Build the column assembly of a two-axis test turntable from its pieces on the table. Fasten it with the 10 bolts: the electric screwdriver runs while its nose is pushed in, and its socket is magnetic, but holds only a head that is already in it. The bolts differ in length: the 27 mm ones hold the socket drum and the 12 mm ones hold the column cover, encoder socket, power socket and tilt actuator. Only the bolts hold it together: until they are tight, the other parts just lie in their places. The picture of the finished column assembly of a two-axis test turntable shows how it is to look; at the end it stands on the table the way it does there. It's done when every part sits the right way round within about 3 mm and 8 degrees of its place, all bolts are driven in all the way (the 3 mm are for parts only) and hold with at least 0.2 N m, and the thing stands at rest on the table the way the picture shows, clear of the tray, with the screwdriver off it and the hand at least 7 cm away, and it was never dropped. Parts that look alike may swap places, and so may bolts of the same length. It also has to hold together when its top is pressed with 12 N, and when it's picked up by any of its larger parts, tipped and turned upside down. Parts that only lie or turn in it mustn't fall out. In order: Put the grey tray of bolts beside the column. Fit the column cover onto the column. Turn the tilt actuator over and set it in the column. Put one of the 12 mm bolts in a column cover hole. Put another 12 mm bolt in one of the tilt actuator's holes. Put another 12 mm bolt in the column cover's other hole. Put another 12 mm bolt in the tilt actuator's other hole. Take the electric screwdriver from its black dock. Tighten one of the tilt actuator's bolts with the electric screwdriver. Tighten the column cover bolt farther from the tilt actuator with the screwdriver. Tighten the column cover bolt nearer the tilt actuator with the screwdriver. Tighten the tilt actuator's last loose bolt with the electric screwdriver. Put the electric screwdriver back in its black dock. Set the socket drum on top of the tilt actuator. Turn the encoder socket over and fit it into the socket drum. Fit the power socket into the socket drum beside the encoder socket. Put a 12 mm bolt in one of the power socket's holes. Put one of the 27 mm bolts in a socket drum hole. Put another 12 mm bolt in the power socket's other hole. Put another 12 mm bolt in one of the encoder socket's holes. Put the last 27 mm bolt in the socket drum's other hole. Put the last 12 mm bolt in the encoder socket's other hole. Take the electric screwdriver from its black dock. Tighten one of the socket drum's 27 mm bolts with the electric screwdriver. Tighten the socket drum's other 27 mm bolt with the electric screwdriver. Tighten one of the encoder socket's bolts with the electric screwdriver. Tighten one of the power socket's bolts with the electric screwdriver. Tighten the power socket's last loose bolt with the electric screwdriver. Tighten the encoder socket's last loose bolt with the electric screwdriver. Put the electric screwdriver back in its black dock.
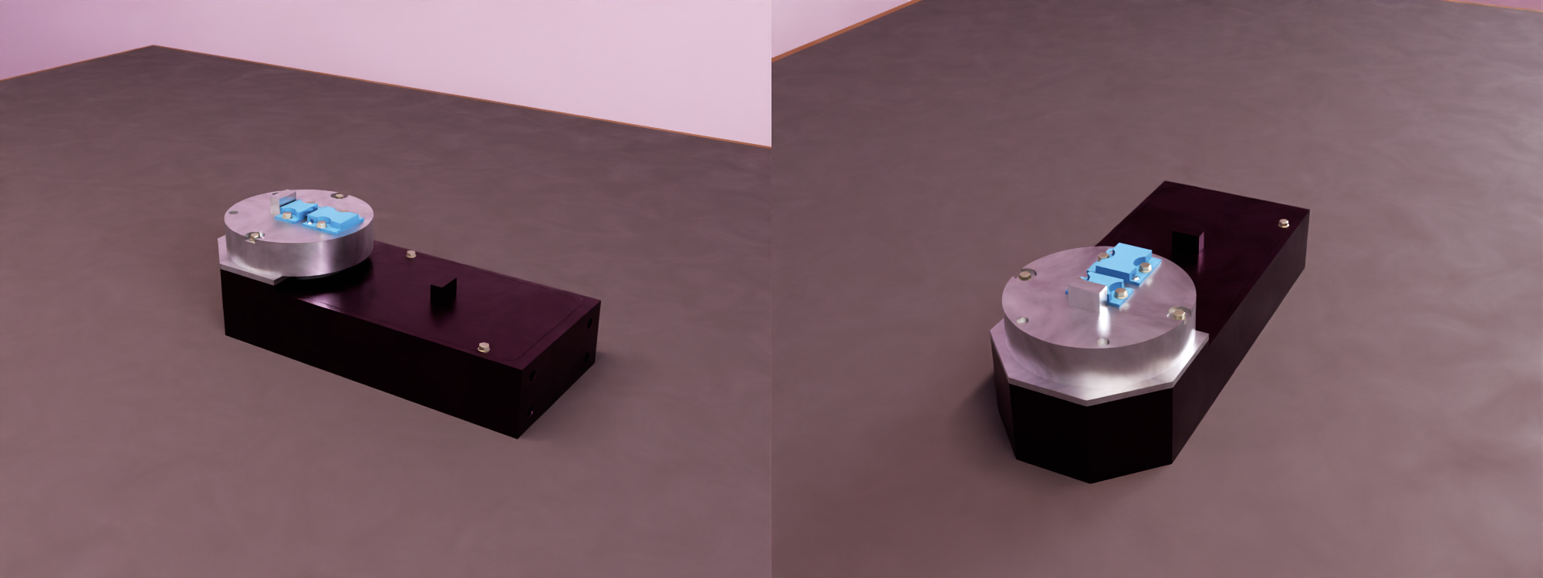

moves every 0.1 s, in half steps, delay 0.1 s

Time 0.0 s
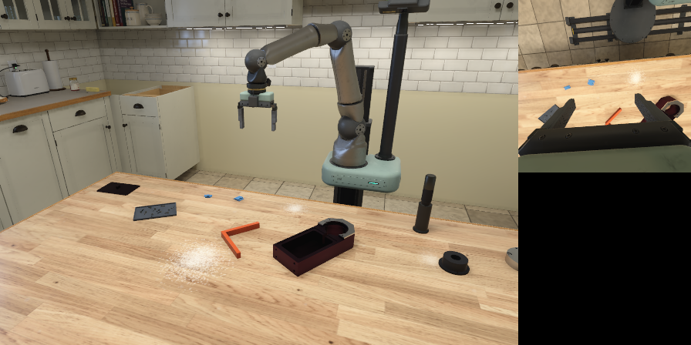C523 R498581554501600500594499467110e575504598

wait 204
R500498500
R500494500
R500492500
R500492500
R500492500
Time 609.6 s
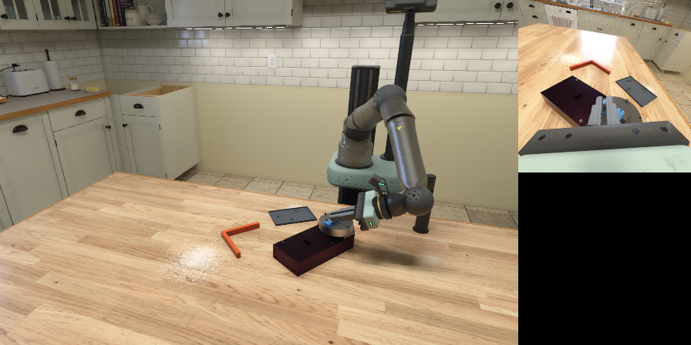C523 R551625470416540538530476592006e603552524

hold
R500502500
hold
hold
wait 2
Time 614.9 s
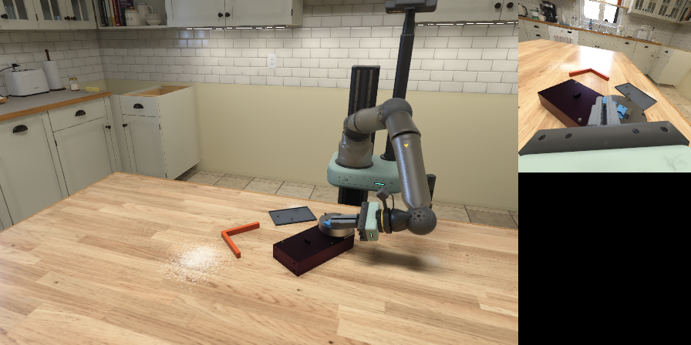C523 R551627469412524541535475590006e607561520

hold
hold
hold
hold
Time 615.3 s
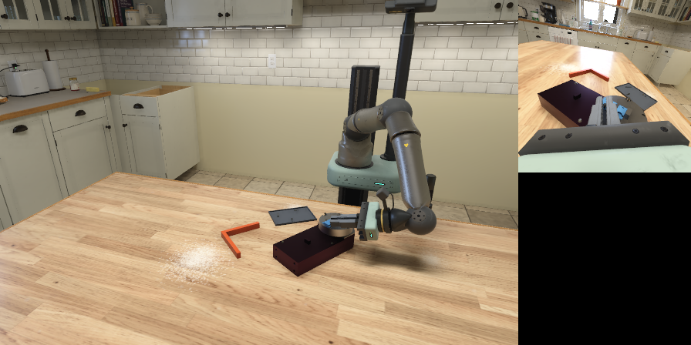C523 R551627469412524540535475590006e607561520

hold
hold
hold
hold
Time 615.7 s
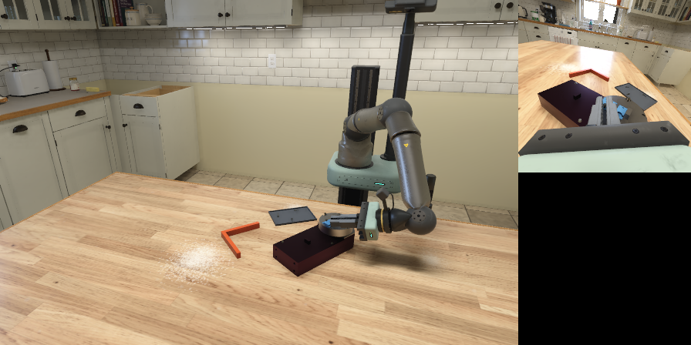C523 R551627469412524540535475590006e607561520

hold
hold
hold
hold
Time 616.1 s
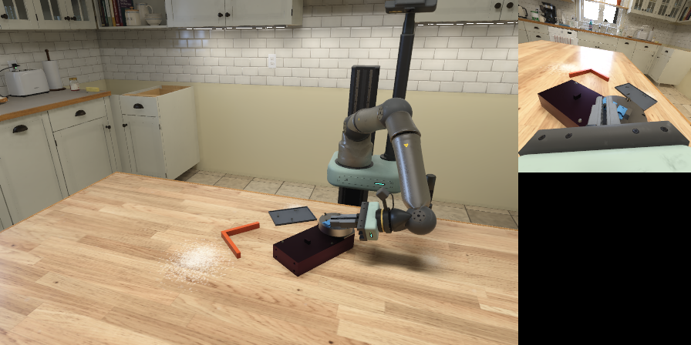C523 R551627469412524540535475590006e607561520

hold
hold
hold
hold
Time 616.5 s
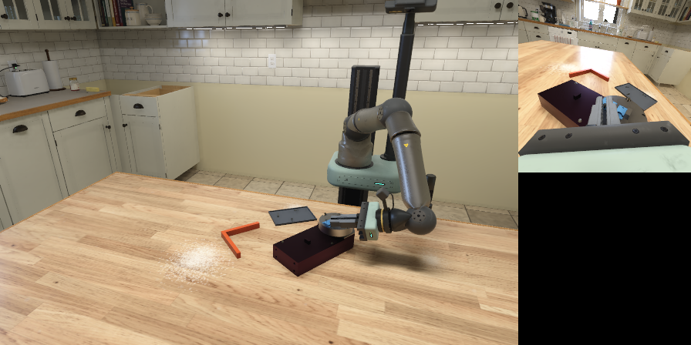C523 R551627469412524540535475590006e607561520

hold
hold
hold
hold
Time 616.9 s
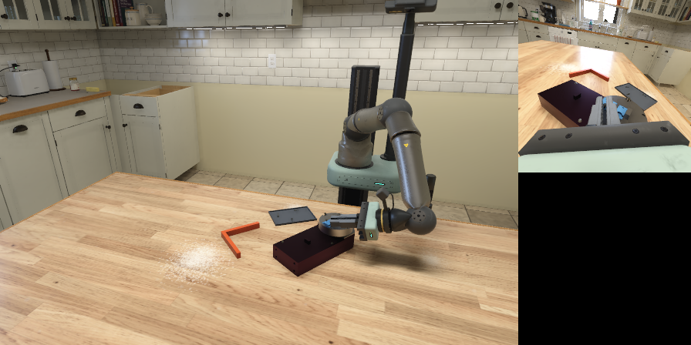C523 R551627469412524540535475590006e607561520

hold
hold
hold
hold
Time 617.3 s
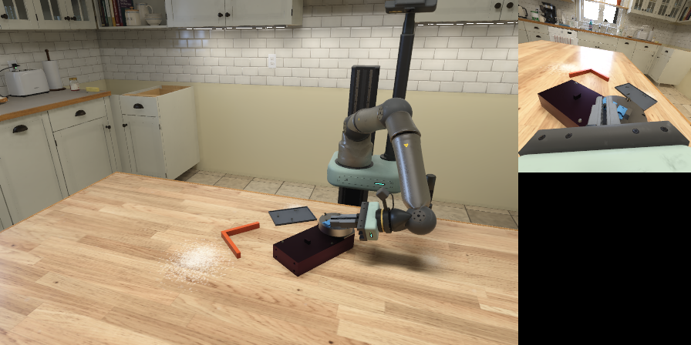C523 R551627469412524540535475590006e607561520

hold
hold
hold
hold
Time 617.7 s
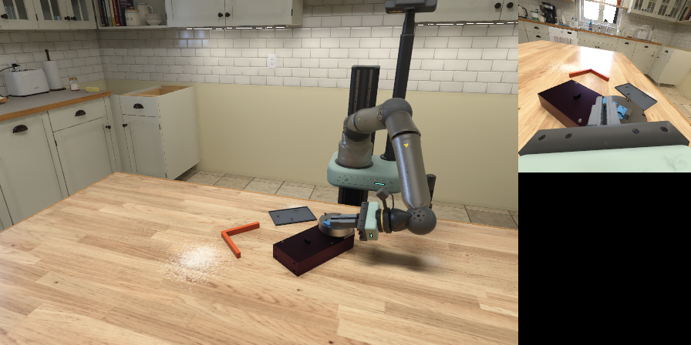C523 R551627469412524540535475590006e607561520

hold
R500500500502500499514
R500500500502500499506
hold
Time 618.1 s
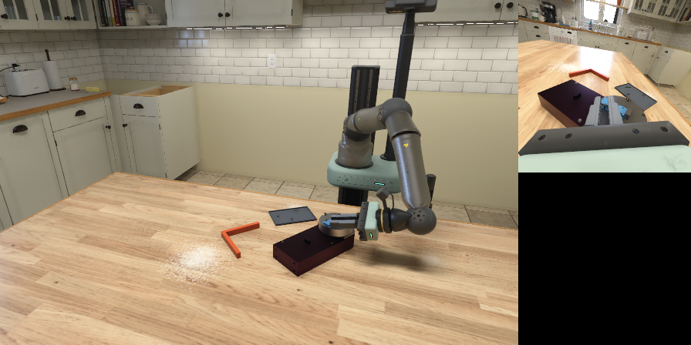C523 R551627469412524541535474590018e607561520

hold
hold
hold
hold
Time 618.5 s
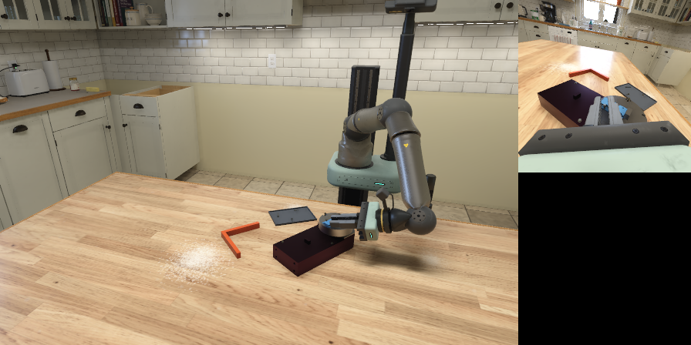C523 R551627469412524541535474590012e607561520

hold
hold
hold
hold
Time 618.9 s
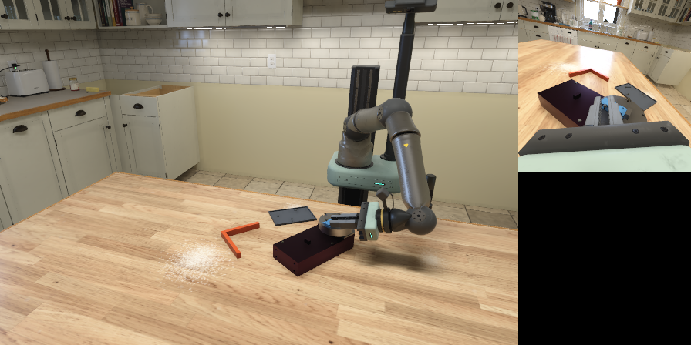C523 R551627469412524541535474590012e607561520

hold
hold
hold
hold
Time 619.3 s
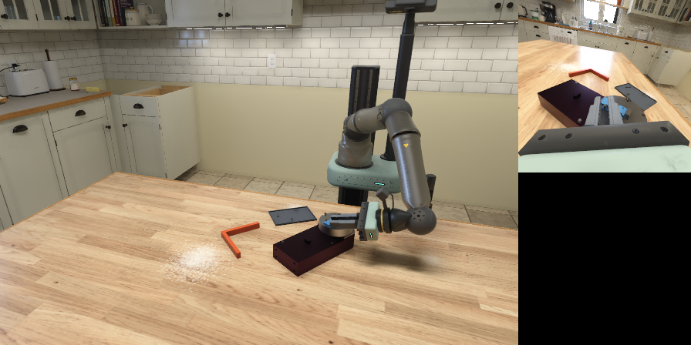C523 R551627469412524541535474590012e607561520

hold
hold
hold
hold
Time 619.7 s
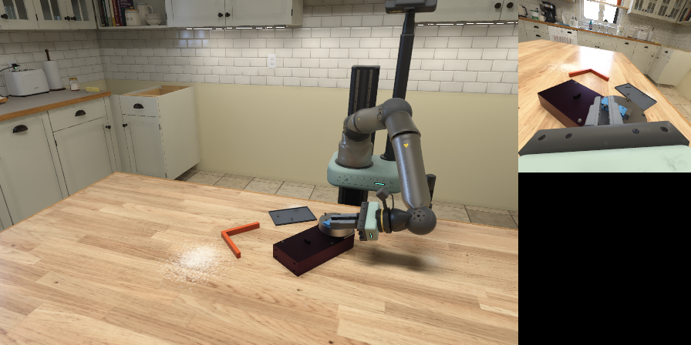C523 R551627469412524541535474590012e607561520

hold
hold
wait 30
R502498499
R504492500
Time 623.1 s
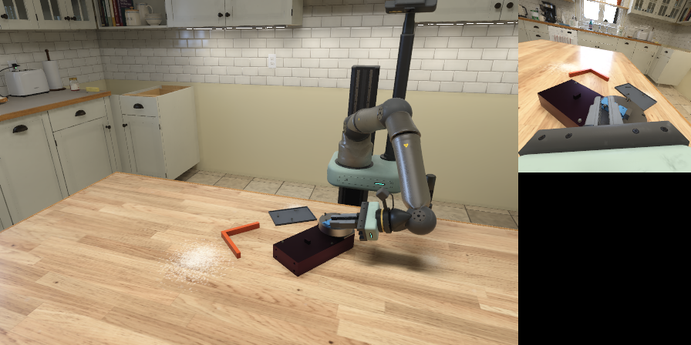C523 R551627469412524541535474590012e607561520

R505484502496504497500
R506478508494510492504
R499474521488518486500
R493474530484526481500
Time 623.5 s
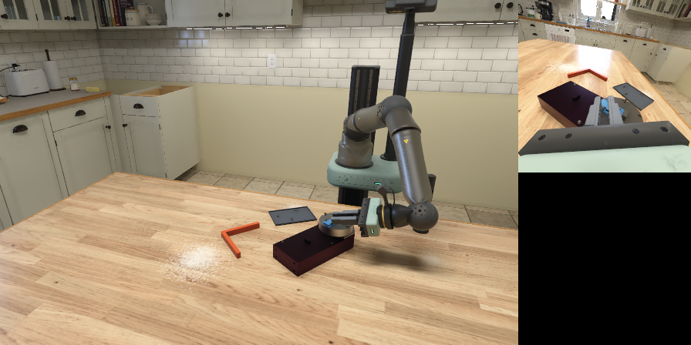C523 R552623472417531546540477589016e605556522

R484480539480534474497
R478488545477538472500
R472496550472538472500
R472504550470538473500
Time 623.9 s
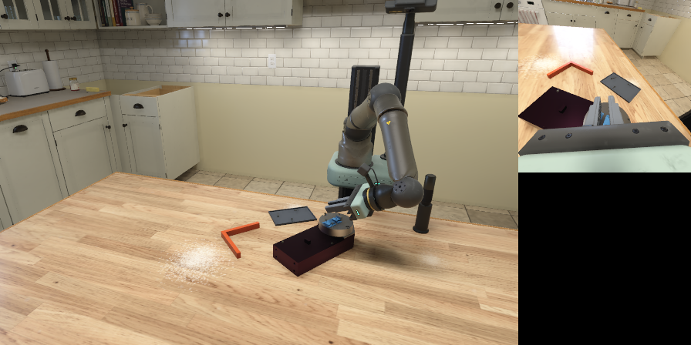C523 R548620481440555558559482579013e594546528

R471508549469540475500
R472514546468540476500
R471518544466538477500
R471520544464536478500
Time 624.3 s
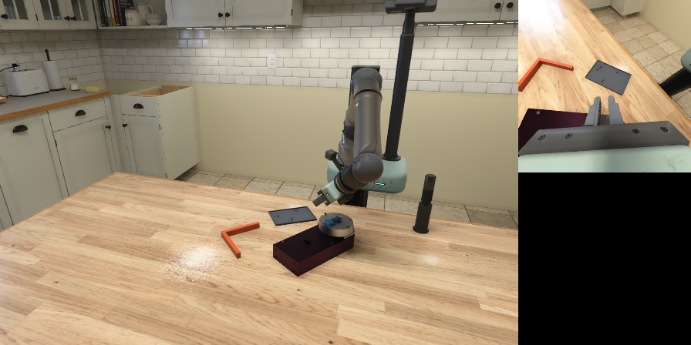C523 R541623492469578554577487562013e581536538

R471522544463536481500
R472524541462538483500
R471532540460538487500
R470536542459536490500
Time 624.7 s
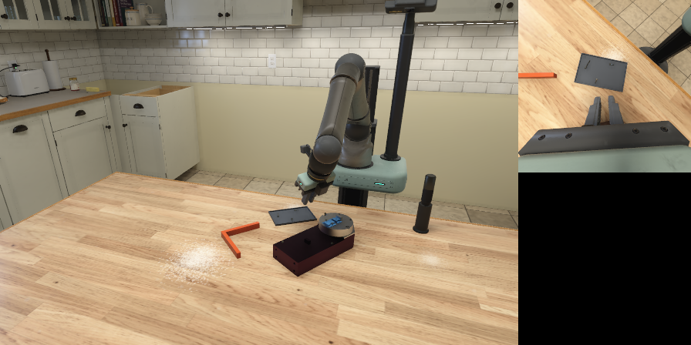C523 R535628500491592537590491543013e572526551

R469540540458534492500
R472548537460534496500
R477552530465530498500
R482550522470524499500
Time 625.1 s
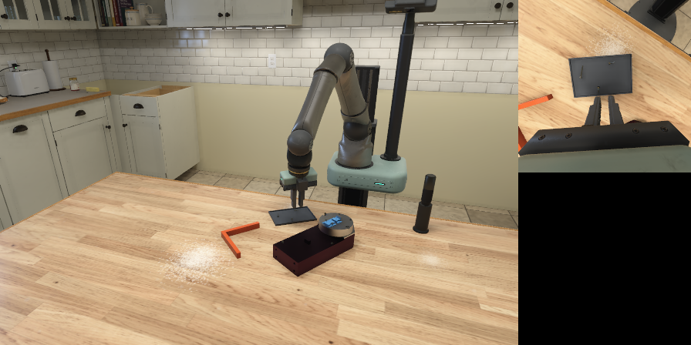C523 R529638509502600508598497519013e566521563

R488544515479516502500
R493532508487508502500
R497520504
R499512503
